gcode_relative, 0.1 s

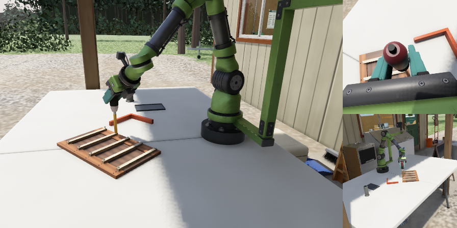R 410 -66 151, 43 -63 -65, -82 -57 1, 35. Camera 393 787 382, -22 -92 -33, -97 22 2

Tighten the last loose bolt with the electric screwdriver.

G91 G1 X0.0 Y0.0 Z0.0 A0.0 B0.0 C0.0 S24.9
